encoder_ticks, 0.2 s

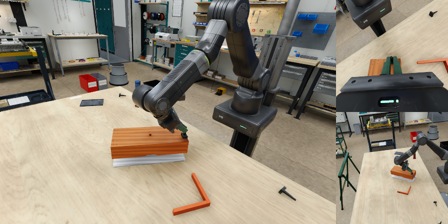R joints 4 60 64 10 100 -155, 516 -58 171, -68 22 -70, 45 88 -16, 7. Torso joints 503. Base. Camera 979 291 552, -64 -61 -48, -72 69 7
2094,2732,2777,2162,3191,282,7,503,0,0,2048

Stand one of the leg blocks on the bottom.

2094,2735,2778,2162,3187,281,0,503,0,0,2048
